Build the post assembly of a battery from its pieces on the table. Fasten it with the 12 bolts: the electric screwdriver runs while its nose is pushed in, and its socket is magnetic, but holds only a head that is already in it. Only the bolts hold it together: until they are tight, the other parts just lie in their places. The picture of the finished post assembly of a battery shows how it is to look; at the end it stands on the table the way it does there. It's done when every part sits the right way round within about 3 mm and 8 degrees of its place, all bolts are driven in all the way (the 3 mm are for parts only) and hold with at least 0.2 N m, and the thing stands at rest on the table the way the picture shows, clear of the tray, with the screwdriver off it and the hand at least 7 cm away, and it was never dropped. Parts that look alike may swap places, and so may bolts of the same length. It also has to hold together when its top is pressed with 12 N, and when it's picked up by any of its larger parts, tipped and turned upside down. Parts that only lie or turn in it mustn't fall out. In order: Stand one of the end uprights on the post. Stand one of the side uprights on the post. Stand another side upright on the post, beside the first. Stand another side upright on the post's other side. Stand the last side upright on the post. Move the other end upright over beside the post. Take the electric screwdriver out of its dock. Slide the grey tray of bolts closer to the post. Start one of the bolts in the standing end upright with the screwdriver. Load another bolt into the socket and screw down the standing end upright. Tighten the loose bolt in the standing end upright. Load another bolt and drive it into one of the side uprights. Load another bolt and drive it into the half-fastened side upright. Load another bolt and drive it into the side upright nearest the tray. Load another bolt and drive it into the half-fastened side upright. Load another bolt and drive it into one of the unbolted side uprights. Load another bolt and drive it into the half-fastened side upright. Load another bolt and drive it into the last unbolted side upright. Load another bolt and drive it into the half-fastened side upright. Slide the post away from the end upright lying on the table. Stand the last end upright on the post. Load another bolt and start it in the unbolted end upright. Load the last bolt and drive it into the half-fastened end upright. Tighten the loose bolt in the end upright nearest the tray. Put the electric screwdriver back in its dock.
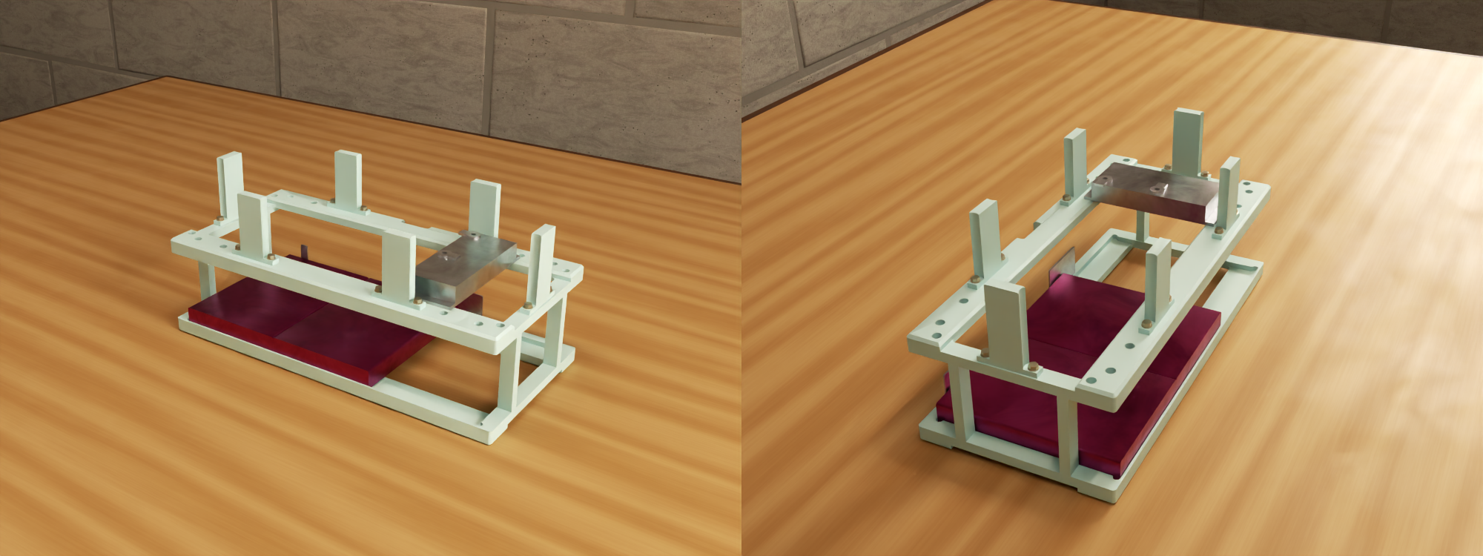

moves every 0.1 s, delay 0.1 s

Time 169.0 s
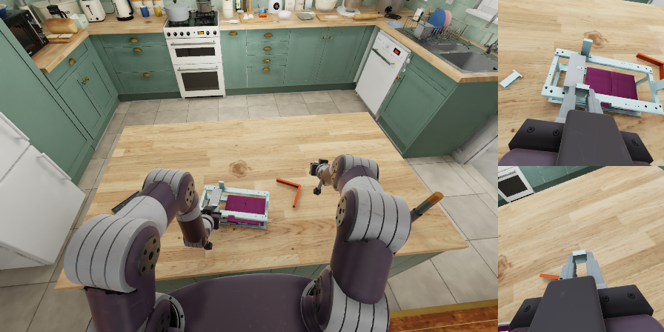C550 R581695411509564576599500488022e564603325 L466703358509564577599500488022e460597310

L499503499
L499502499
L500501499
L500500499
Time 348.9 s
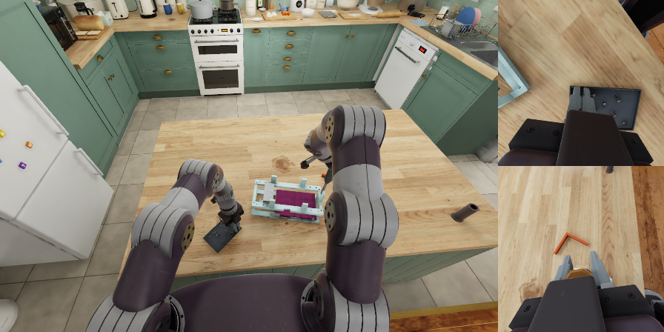C550 R591666383561577517529498404035e551569326 L488729347518596480425500433005e470611328

L499502499
L499502499
L499502499
L499502499
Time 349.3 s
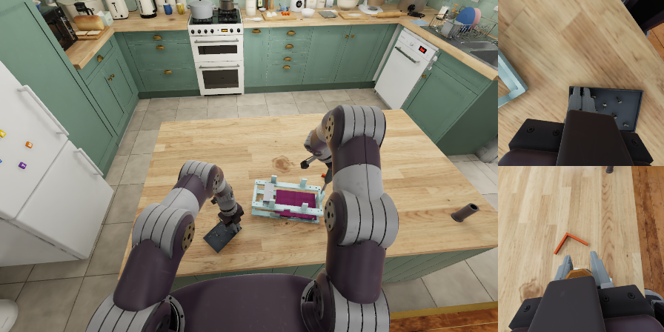C550 R591666383561577517529498404035e551569326 L488730347518596480425500433005e470612328

hold
L500500499
L500500499
L499501499
L499499499
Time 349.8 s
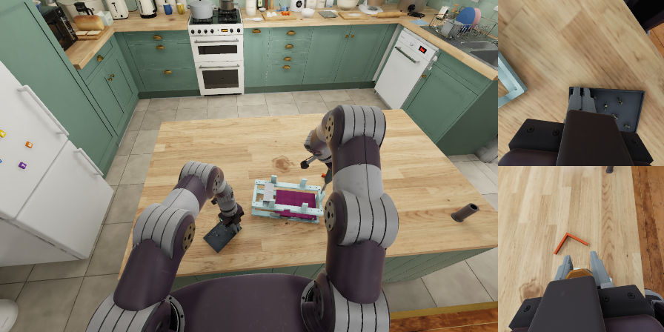C550 R591666383561577517529498404035e551569326 L488731347518596480425500433006e470613328

hold
hold
hold
hold
hold
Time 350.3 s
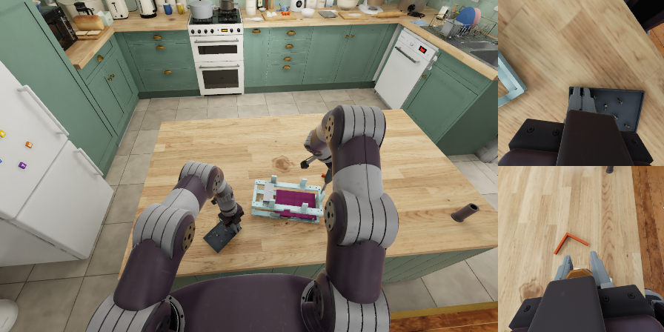C550 R591666383561577517529498404035e551569326 L488731347518596480425500433005e470613328

hold
hold
L499499499500500500494
hold
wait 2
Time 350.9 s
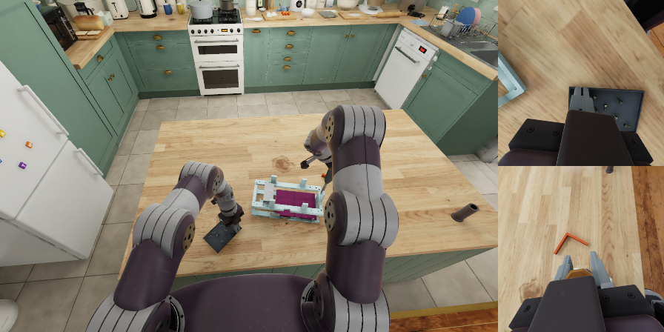C550 R591666383561577517529498404035e551569326 L488731347518596480425500433002e470613328

hold
hold
hold
hold
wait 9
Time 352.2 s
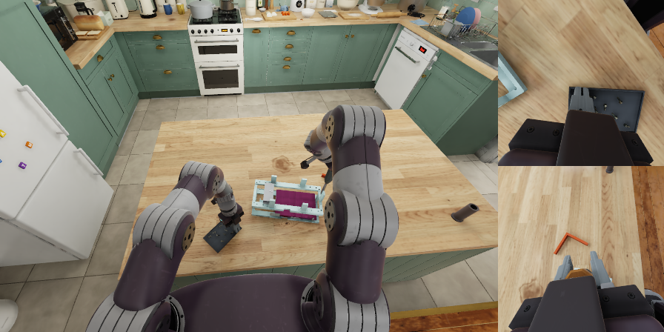C550 R591666383561577517529498404035e551569326 L488731347518596480425500433002e470613328

hold
hold
hold
hold
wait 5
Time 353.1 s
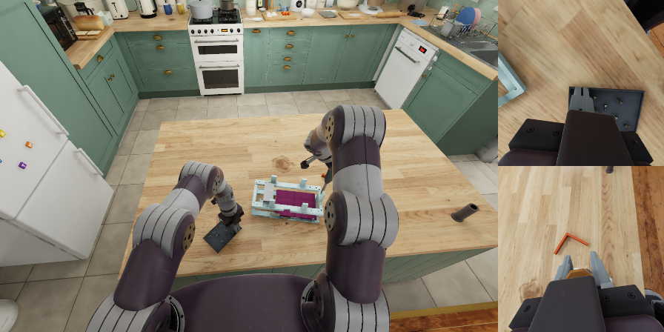C550 R591666383561577517529498404035e551569326 L488731347518596480425500433002e470613328

hold
hold
hold
hold
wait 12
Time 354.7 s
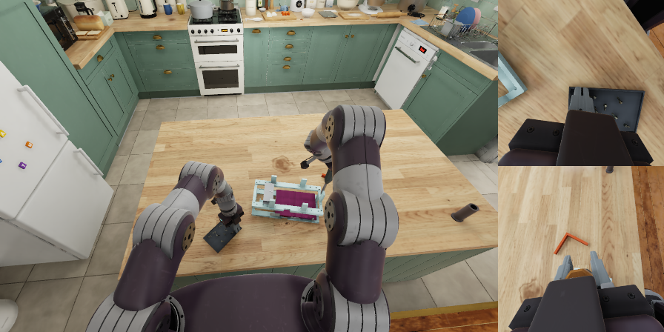C550 R591666383561577517529498404035e551569326 L488731347518596480425500433002e470613328

hold
hold
hold
hold
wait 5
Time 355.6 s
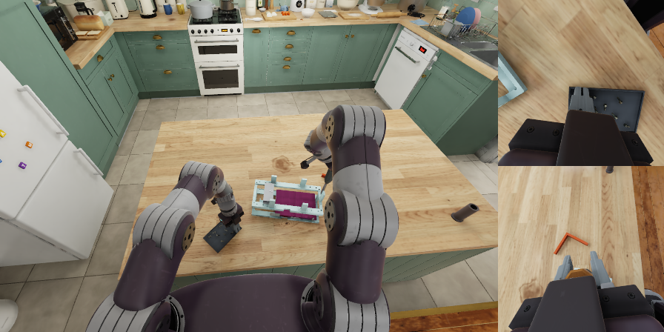C550 R591666383561577517529498404035e551569326 L488731347518596480425500433002e470613328

R499498498
R499499497
R498500497
R498501498
R498501498
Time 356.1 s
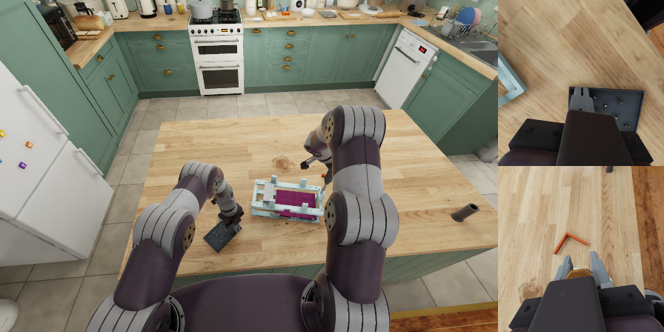C550 R591667383561577517529498404035e551570326 L488731347518596480425500433002e470613328

R499501498
R499500498
R499500498
R499500498
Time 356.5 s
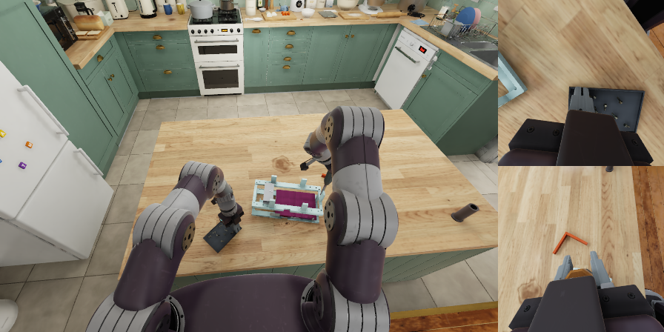C550 R591668382561577517529498404035e551570327 L488731347518596480425500433002e470613328

R499500499
hold
R498499498
R498499498
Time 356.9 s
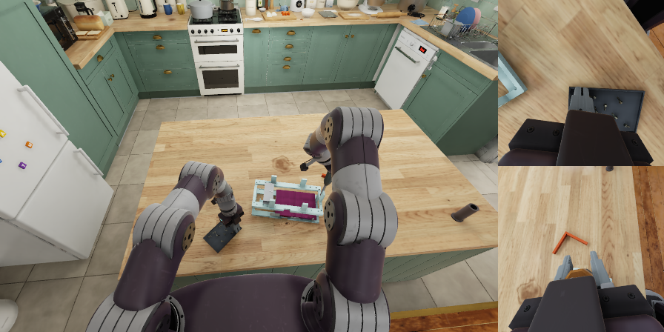C550 R591668382561577517529498404035e551571327 L488731347518596480425500433002e470613328

hold
hold
R499499498
hold
hold
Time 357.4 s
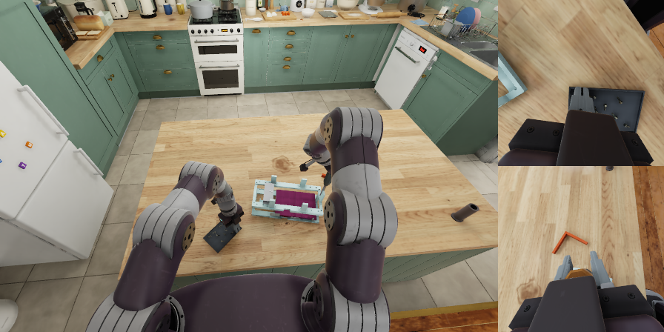C550 R591669382561577517529498404035e551571327 L488731347518596480425500433002e470613328

R499498499
R499499499
hold
R499499498
R499499498
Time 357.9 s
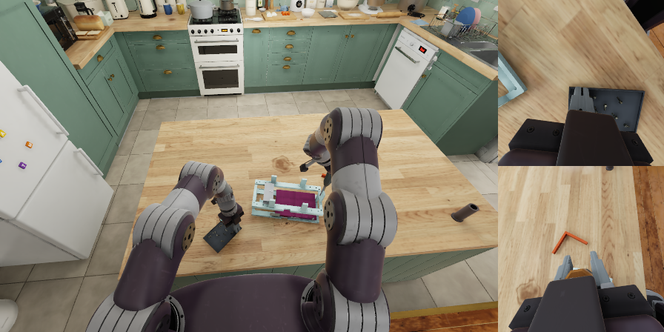C550 R591669382561577517529498404035e551571327 L488731347518596480425500433002e470613328

R499499498
R499499499
R499499499
R499500498
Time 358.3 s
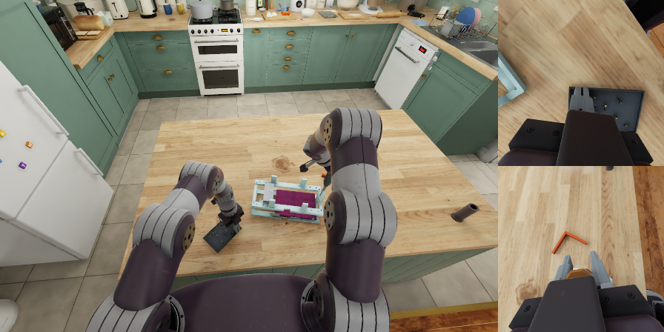C550 R591670382561577517529498404035e551572328 L488731347518596480425500433002e470613328

hold
R499498499
hold
R499498499
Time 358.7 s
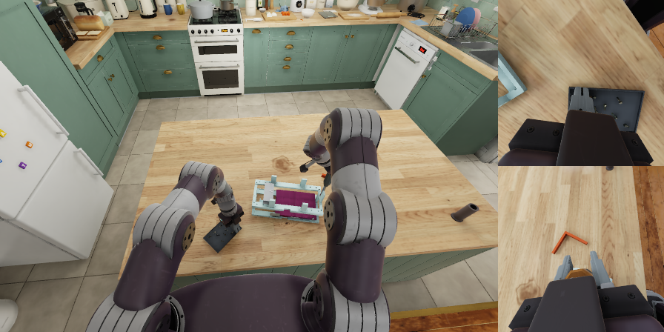C550 R591670382561577517529498404035e551572328 L488731347518596480425500433002e470613328

hold
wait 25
R499499498
R499501498
hold
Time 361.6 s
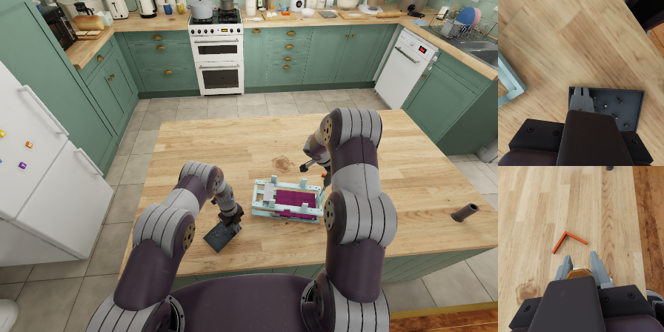C550 R591670382561577517529498404035e551572328 L488731347518596480425500433002e470613328

R499502499
R499503499
hold
hold
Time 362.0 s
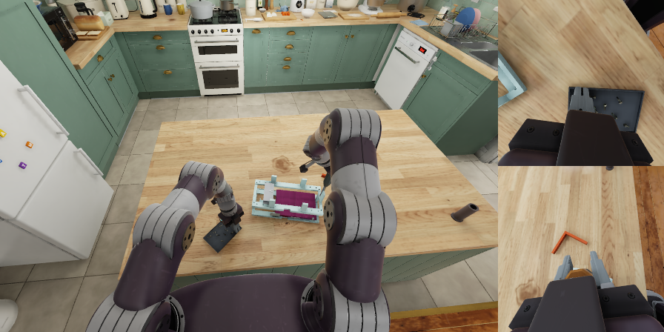C550 R591670382561577517529498404035e552572328 L488731348518596480425500433002e470613329

R499502499
hold
hold
hold
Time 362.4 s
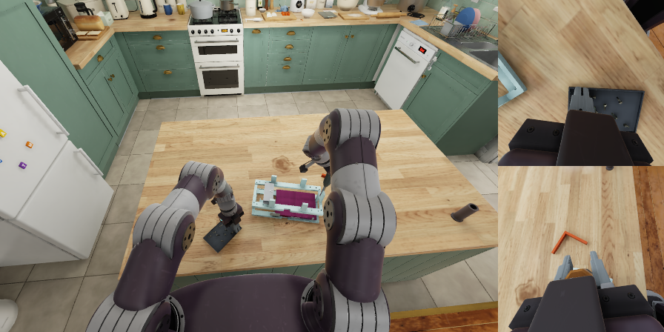C550 R591671383561577517529498404035e552573329 L488731348518596480425500433002e470613329

hold
hold
hold
R499500498
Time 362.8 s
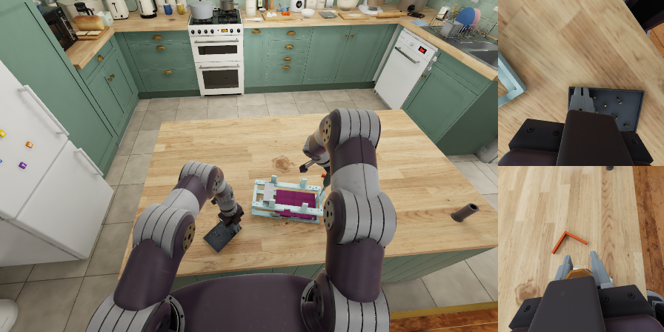C550 R591671383561577517529498404035e552573329 L488731348518596480425500433002e470613329

R499498498
R499496499
R499494499
R499491499
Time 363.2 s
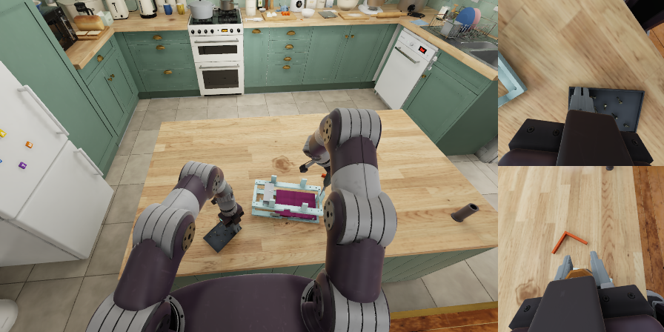C550 R591670382561577517529498404035e551572328 L488731347518596480425500433002e470613328

R499489498
R499490498
R499492499
R499495500
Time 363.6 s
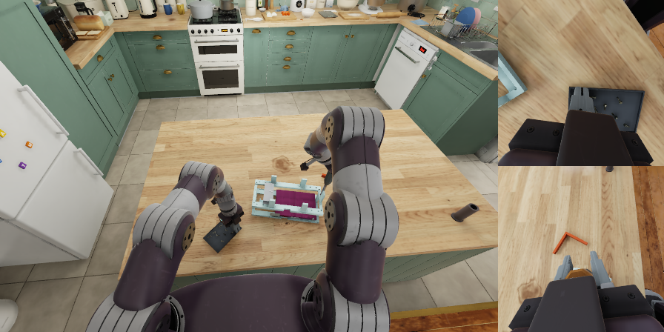C550 R591667382561577517529498404035e551570327 L488731347518596480425500433002e470613328

hold
hold
hold
hold
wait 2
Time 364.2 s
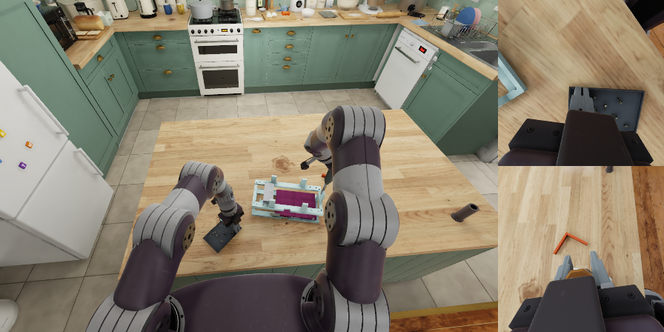C550 R591666383561577517529498404035e551570326 L488731347518596480425500433002e470613328

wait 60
R499497499
R499493500 L499494499
R499488502 L499488499500501500500
R496480507500498501500 L499486499503510496500
R492472511501495502500 L500488499506522491500
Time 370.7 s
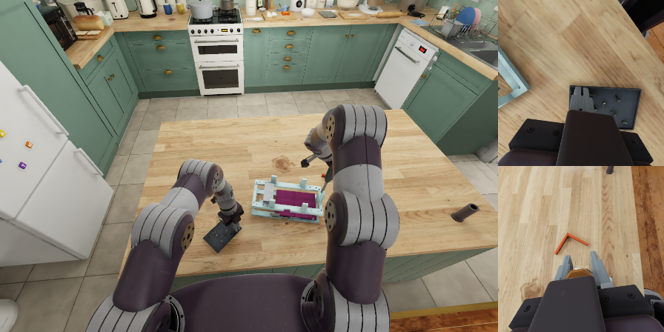C550 R591663384561578517529498404035e551569326 L487728347518596480424501435002e470611328

R482473508502489505500 L500492498509532488500
R469480502503482508500 L500496499512537486500
R462487497504479510500 L499498499514539486500
R460489495504479510500 L499498499515540486500
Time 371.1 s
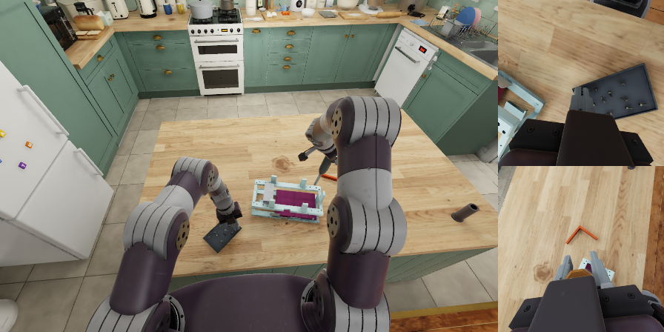C550 R579654387546582534551507414035e549558317 L488725347527595484404526488002e466608327

R460491492503479510500 L499499499517539487500
R460496488503479511500 L500499500519538487500
R459499486503479511500 L500498500520538489500
R458499483503479510500 L499498500521538490500
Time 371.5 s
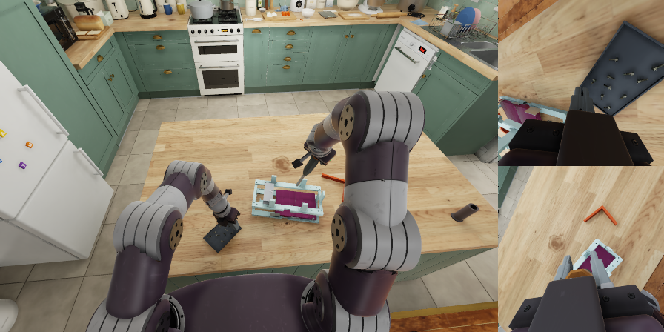C550 R565652384524585547571518432035e549552310 L488725348536593490417537543002e463608325

R458499482504480510500 L499498500523538491500
R456501481505480511500 L499498499524537492500
R455502480506480511500 L500498499523535494500
R455503479506480511500e498512478 L500499500522531495500
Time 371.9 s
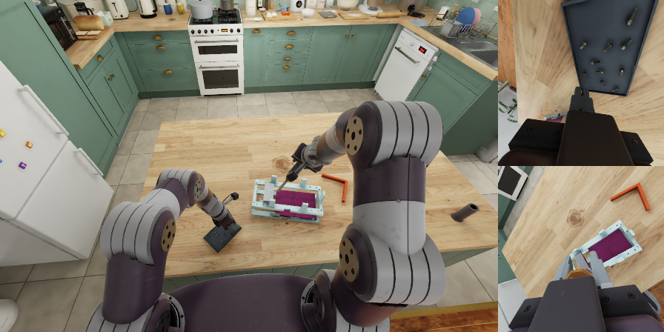C550 R547651377496583556584534457035e548550300 L488725348543590499459521589002e460609320

R460512479505482511500 L499499500518523496500
R466525479504484510500 L499499499511515498500
R471533482504486509500e502525511 L500498500506509500500
R474537481504488508500
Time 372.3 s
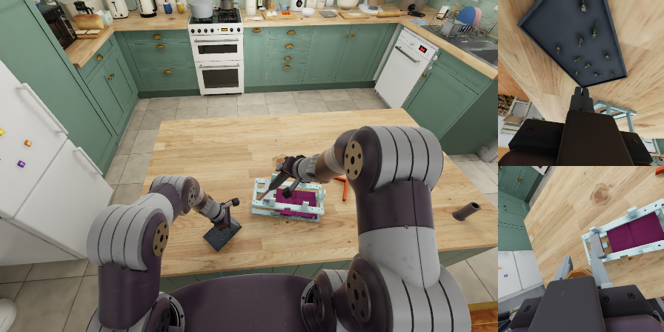C550 R531656370470575558586548482035e548555294 L488722349547588505489501599002e458609315

R476537481505489506500
R477535480507489505500
R478535481507491503500
R480532485506493501500
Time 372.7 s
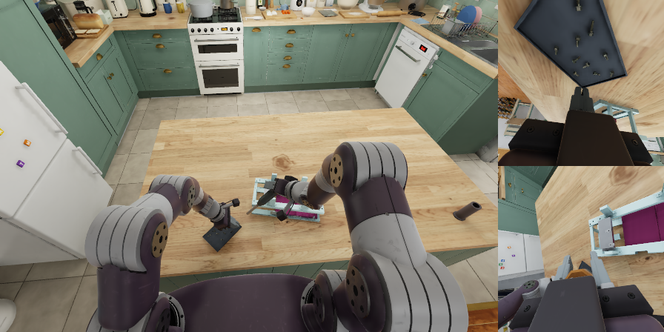C550 R521671363455567559583556500035e547567300 L488721348547588505490499600002e457608314

R484524489504495500500
R490516493
R494508496
hold
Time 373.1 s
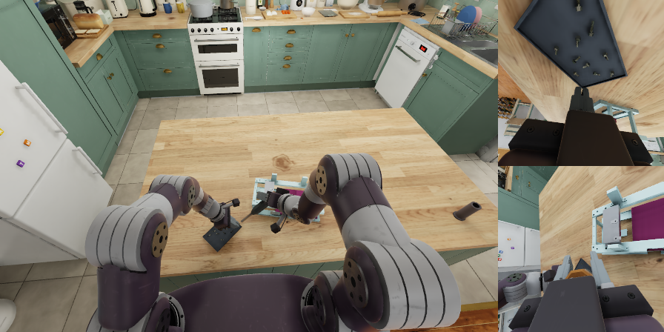C550 R515681360452564560583556508035e545578304 L488721348547588505490500600002e458608314

R499499498
hold
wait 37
R499499498
R498501498
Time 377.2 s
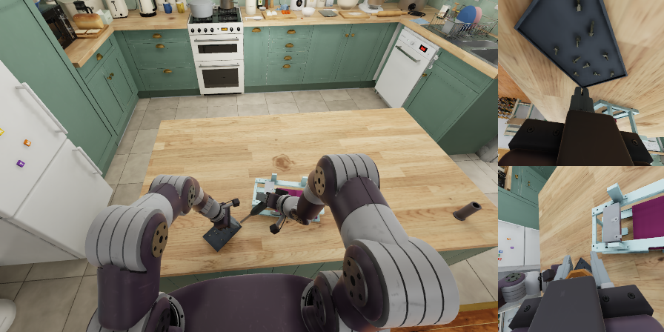C550 R514682360451564560583556508035e544579304 L488721348547588505490500600002e458608314

R497503498
R497504498
R497503498
R498501498
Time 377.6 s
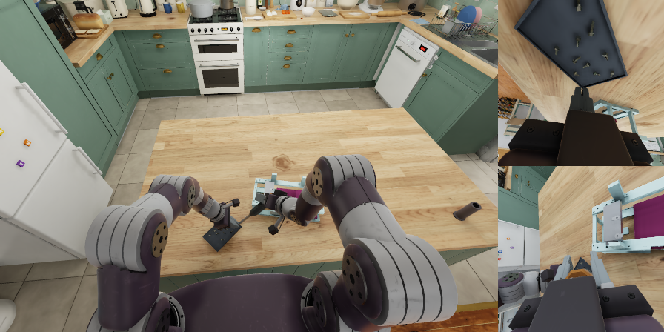C550 R513683360451564560583556508035e543580305 L488721348547588505490500600002e458608314

R498500499 L500498499
R499500499
R499500498
hold
